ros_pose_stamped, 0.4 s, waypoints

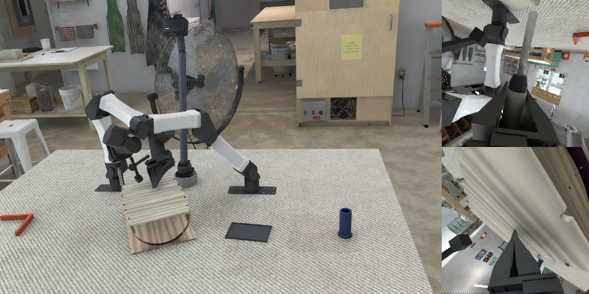R 273 -41 128, 66 31 -68, -74 16 -65, 0. L 273 -181 241, -59 -76 -27, 79 -62 0, 29. Camera 1657 535 852, -91 -20 -37, -18 98 -8
right_pose: {position: {x: 0.2726, y: -0.0412, z: 0.1283}, orientation: {x: -0.634, y: 0.661, z: -0.128, w: 0.380}}
right_gripper: {position: 0.0000}
left_pose: {position: {x: 0.2727, y: -0.1813, z: 0.2415}, orientation: {x: 0.718, y: 0.348, z: -0.541, w: 0.266}}
left_gripper: {position: 0.0295}

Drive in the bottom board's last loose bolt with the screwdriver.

right_pose: {position: {x: 0.2725, y: -0.0413, z: 0.1283}, orientation: {x: -0.634, y: 0.662, z: -0.128, w: 0.380}}
left_pose: {position: {x: 0.2729, y: -0.1820, z: 0.2383}, orientation: {x: 0.717, y: 0.348, z: -0.542, w: 0.266}}
left_gripper: {position: 0.0194}
